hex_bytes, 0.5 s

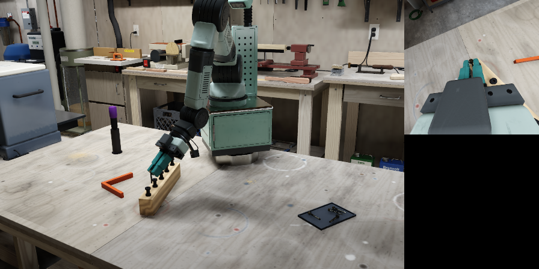R -165 488 1153, -57 63 -52, -68 -1 73, 11. Camera 627, -1 31 95, 100 3 0

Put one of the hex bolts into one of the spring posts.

7D488F89276E7F687FFF7
